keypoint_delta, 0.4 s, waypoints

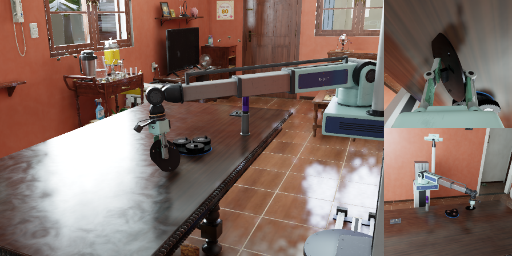R -129 515 1424, 9 99 -9, -66 12 74, 27. Base. Camera 578, -1 28 96, 100 2 0

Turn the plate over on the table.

R498499504503500494496501502 B500500499
